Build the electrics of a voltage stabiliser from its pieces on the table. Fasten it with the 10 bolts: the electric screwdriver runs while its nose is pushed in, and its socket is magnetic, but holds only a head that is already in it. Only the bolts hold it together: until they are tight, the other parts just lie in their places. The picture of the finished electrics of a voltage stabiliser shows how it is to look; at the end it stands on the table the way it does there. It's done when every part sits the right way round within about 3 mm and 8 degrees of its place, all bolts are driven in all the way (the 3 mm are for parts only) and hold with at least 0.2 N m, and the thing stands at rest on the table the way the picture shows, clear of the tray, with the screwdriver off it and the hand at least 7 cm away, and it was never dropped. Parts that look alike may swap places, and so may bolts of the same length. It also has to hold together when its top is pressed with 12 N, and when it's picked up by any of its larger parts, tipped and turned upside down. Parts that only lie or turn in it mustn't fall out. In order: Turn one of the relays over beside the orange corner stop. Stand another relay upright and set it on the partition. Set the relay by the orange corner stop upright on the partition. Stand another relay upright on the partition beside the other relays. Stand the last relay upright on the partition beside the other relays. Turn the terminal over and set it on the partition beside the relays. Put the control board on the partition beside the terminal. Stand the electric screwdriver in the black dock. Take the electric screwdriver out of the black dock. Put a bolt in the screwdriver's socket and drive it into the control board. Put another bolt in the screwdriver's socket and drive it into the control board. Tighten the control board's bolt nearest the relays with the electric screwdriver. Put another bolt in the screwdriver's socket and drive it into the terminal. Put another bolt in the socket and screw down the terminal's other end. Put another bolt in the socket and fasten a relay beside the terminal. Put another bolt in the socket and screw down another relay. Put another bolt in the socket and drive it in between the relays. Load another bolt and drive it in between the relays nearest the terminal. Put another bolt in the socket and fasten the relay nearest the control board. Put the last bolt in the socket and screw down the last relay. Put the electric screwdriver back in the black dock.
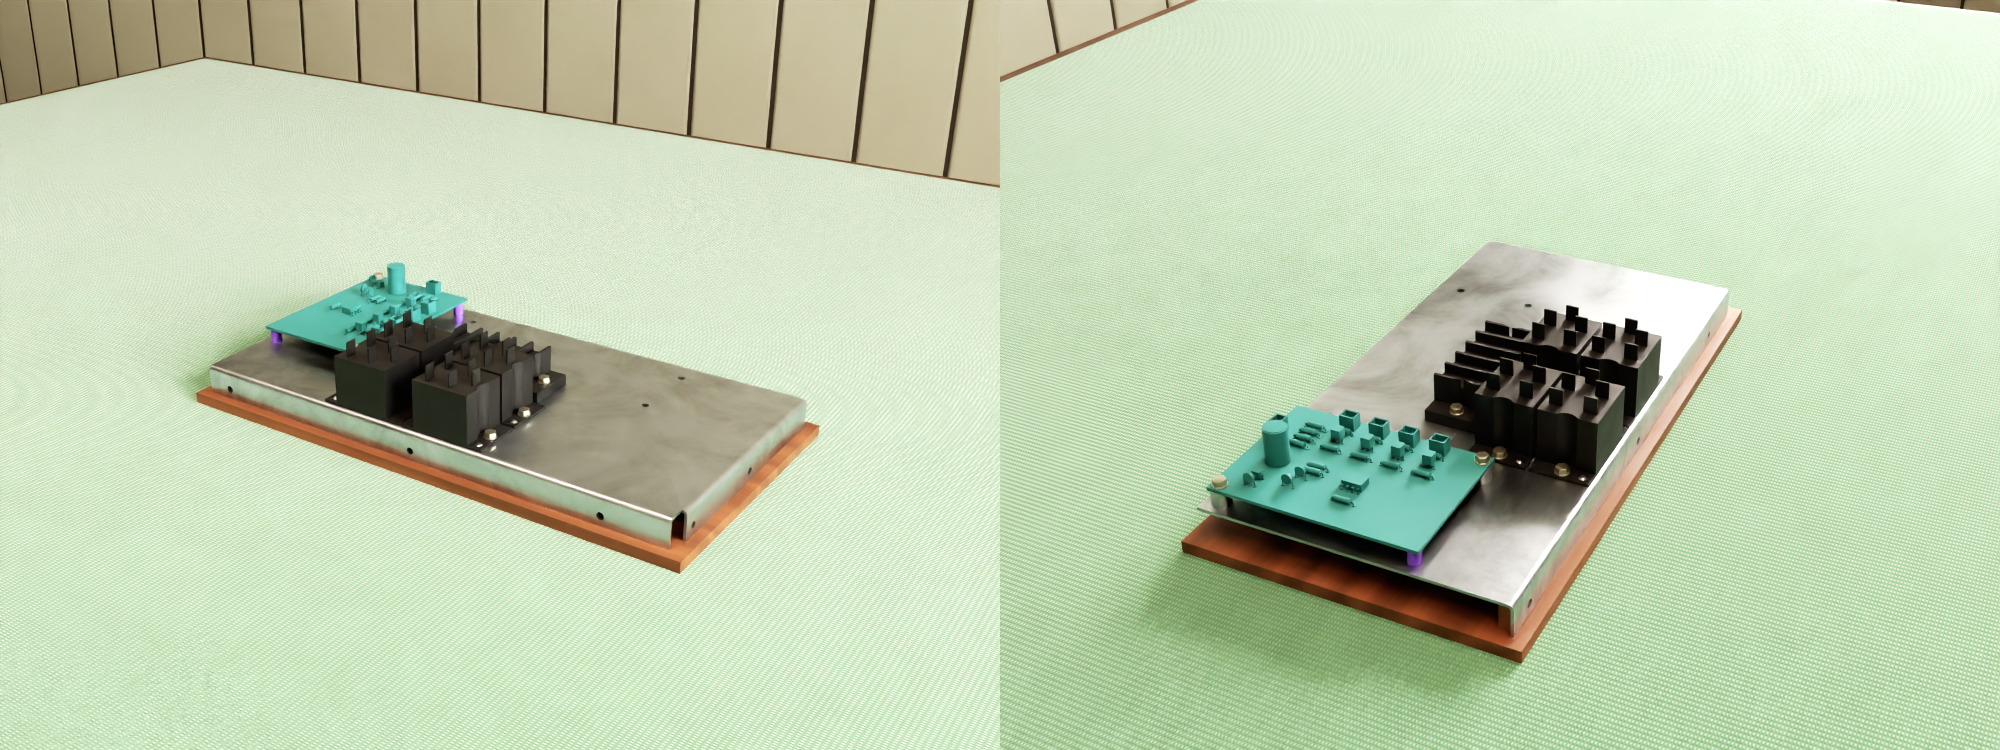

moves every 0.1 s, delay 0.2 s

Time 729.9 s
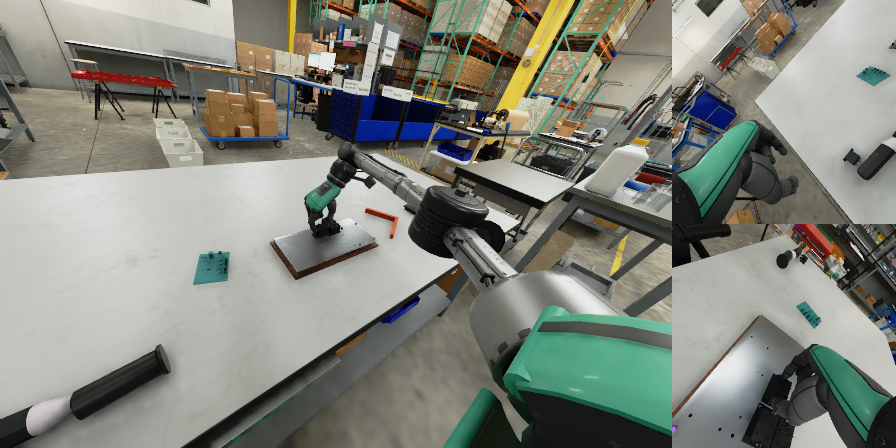C534 R509595390510599508418512444013t515527624i516566625m507545563r489543556l478542551e556541329 L380537260500600501535501406021t515478624i515428626m506457574r490459566l478461559e394532165 E462522

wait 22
Rt502515496
hold
hold
hold
hold
hold
hold
hold
hold
hold
hold
hold
hold
R500500500
R499501500499500501500
R499502500
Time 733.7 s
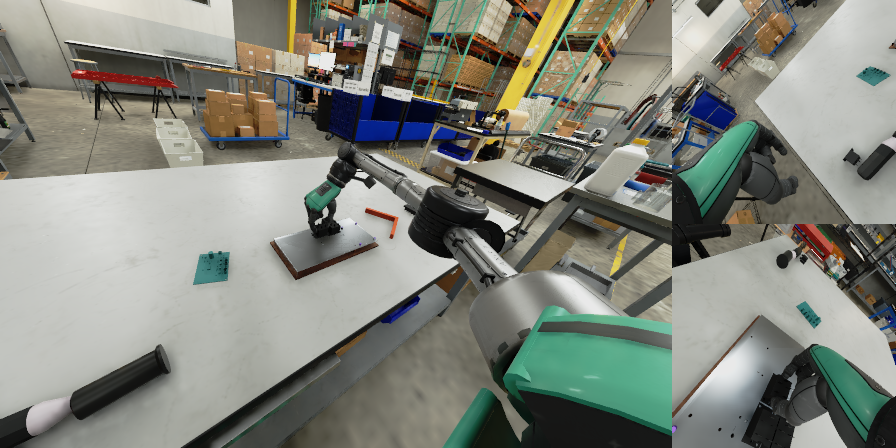C534 R509595390510599508418512444013t516527624i516566625m507545563r489543556l478542551e556541329 L380537260500600501535501406021t515478624i515428626m506457574r490459566l478461559e394532165 E462522

R499502501500499501500
R500502501500499501500
R500502500500500501500
R500502500
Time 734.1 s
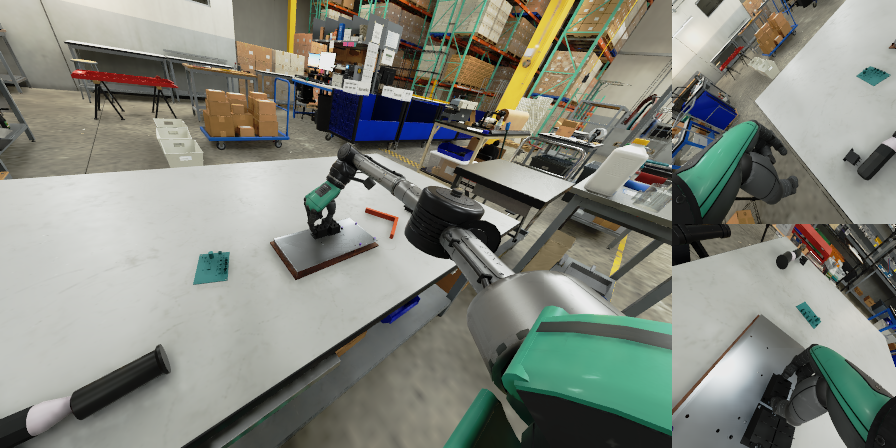C534 R508596390508599507419511443013t516527624i516566625m507545563r489543556l478542551e554541329 L380537260500600501535501406021t515478624i515428626m506457574r490459566l478461559e394532165 E462522

R501502500
hold
hold
hold
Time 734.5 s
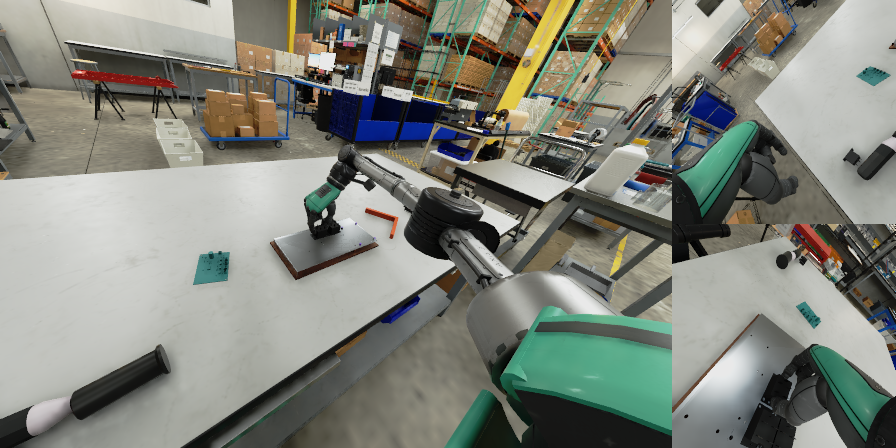C534 R508597390508599507418510443013t516527624i516566625m507545563r489543556l478542551e554542329 L380537260500600501535501406021t515478624i515428626m506457574r490459566l478461559e394532165 E462522

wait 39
Rt501515496
hold
hold
hold
hold
R501502500
hold
hold
R501501501500499500500
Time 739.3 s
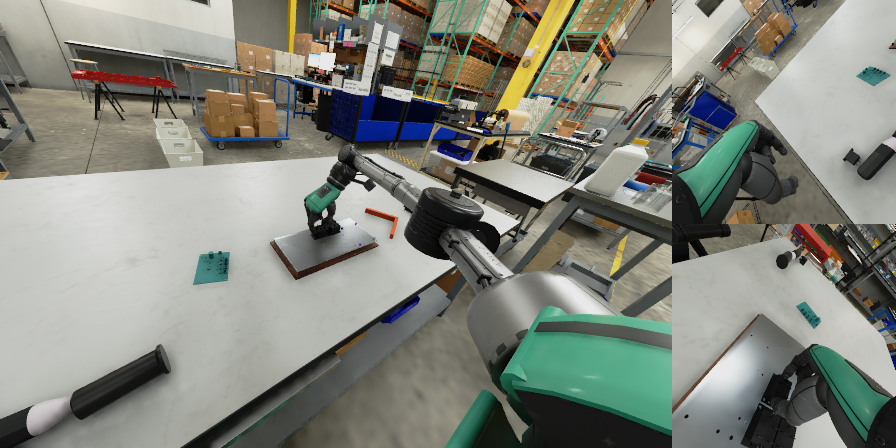C534 R508597390508599507418510443013t515527624i516566625m507545563r489543556l478542551e554542329 L380537260500600501535501406021t515478624i515428626m506457574r490459566l478461559e394532165 E462522

hold
Rt502514496i502485495
hold
hold
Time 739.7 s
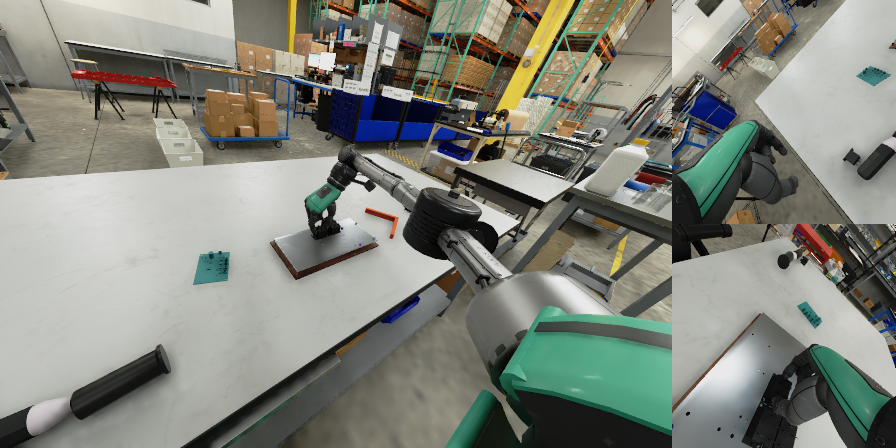C534 R509597390508599507419510442011t516529624i516564625m507545563r489543556l479542551e554542329 L380537260500600501535501406021t515478624i515428626m506456574r490459566l478461559e394532165 E462522

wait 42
Rt501514497i501486496
Rt501507499i501493498
Rt500500499i501500500
Rt500499500i500501500
Rt500498500i500501500
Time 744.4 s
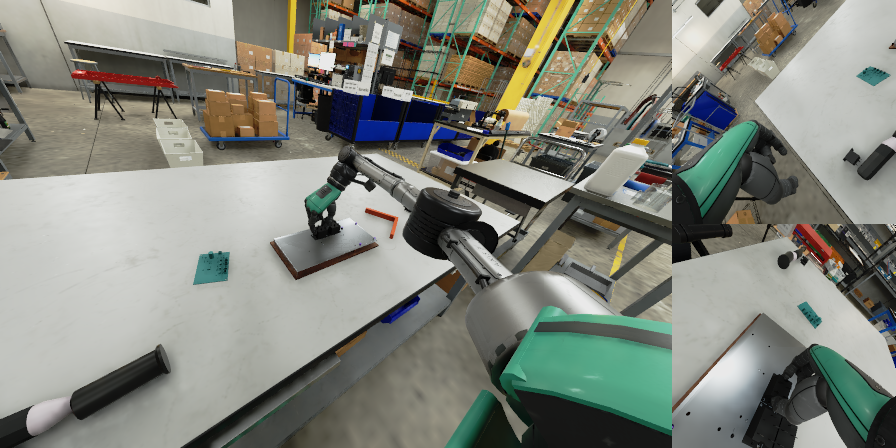C534 R509597390508599507419510442012t516528624i516565625m507545563r489543556l479542551e554542329 L380537260500600501535501406021t515478624i515428626m506456574r490459566l478461559e394532165 E462522

Rt500498500i500501500
hold
Ri500501500
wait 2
Rm500500501r500500501
Rt500499500i500501500m500499505r500500503l500498504
Rt500498500i500502500m500498507r501498506l500499503
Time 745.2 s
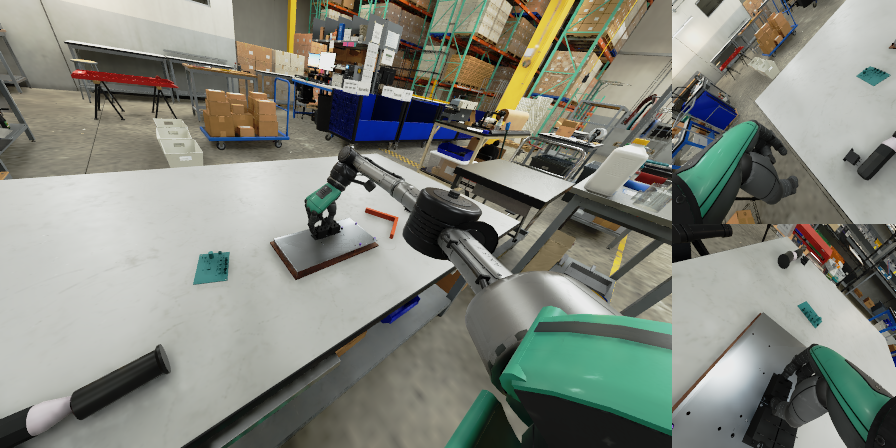C534 R509597390508599507419510442016t515526624i516568625m507545563r489543556l479542551e554542329 L380537260500600501535501406021t515478624i515428626m506456574r490459566l478461559e394532165 E462522

Rt500498501m499499507r501497507l500499505
Ri499502501m499500506r500498506l500499505
Ri499501500r500499504
hold
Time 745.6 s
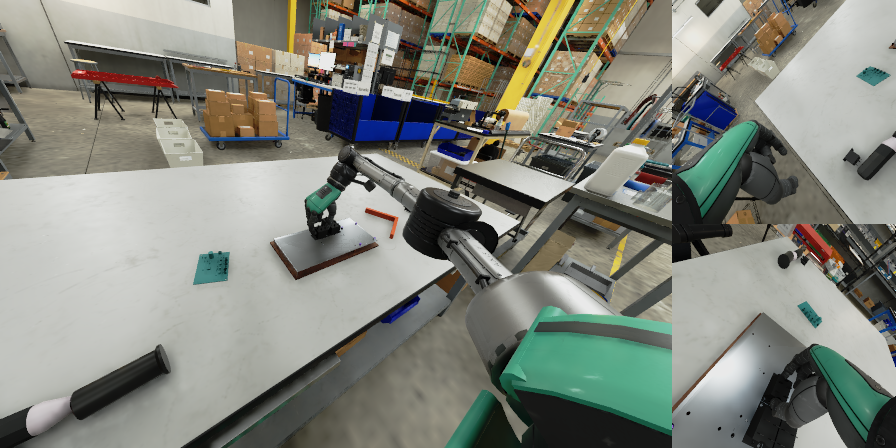C534 R509597390508599507419510442018t515524624i516569625m506543571r490541563l479540556e554542329 L380537260500600501535501406021t515478624i515428626m506456574r490459566l478461559e394532165 E462522

Rm500500501
R500497500
R500493499
R500488499
R500484500
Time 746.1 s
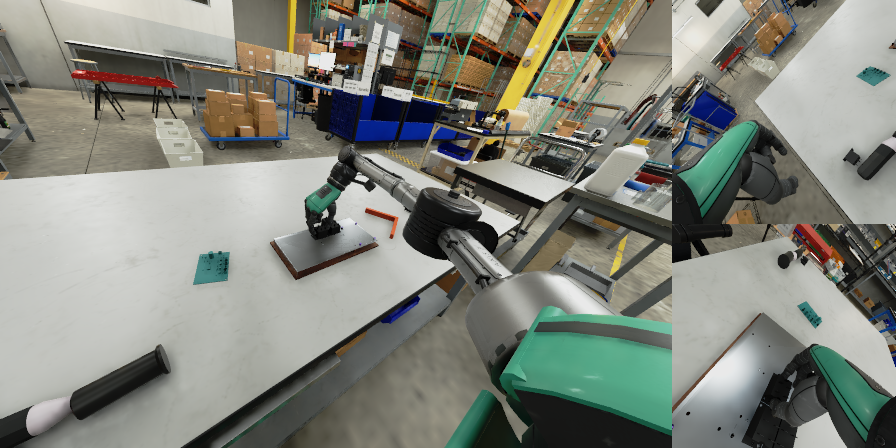C534 R509597390508599507419510442018t515524625i515570625m506543573r490540565l479539559e554542329 L380537260500600501535501406021t515478624i515428626m506456574r490459566l478461559e394532165 E462522

R500481500m500500501l500500501
R500479500r500500501
R500481500
hold
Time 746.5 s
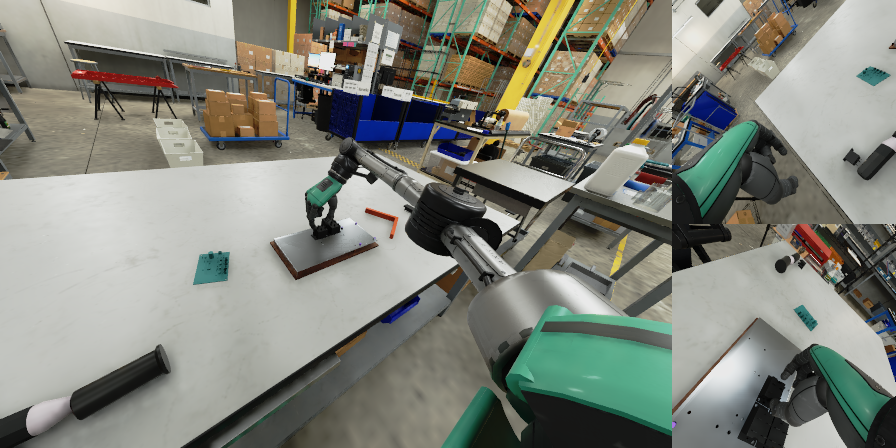C534 R508591390508599507419510442019t515523625i515570625m506543574r490540565l479539559e554540329 L380537260500600501535501406021t515478624i515428626m506456574r490459566l478461559e394532165 E462522

hold
hold
hold
hold
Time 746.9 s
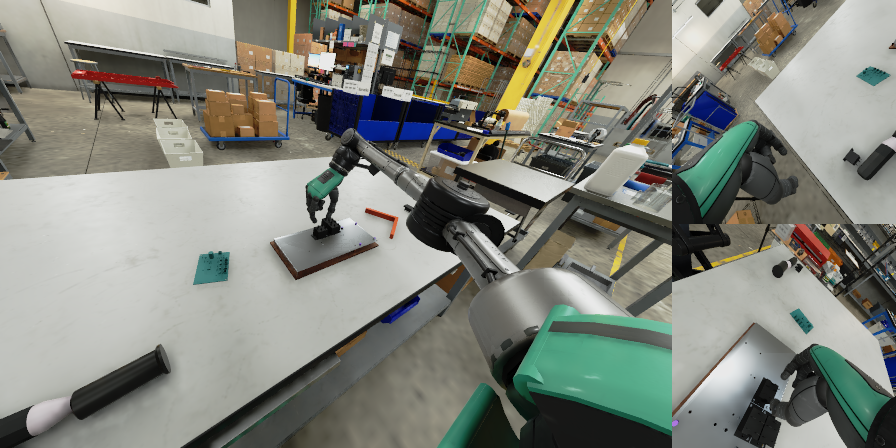C534 R508586390508599507419510442019t515523625i515570625m506543574r490540566l479539560e554538329 L380537260500600501535501406021t515478624i515428626m506456574r490459566l478461559e394532165 E462522

hold
R500499500
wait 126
E509503
E532511
E566522
E600534
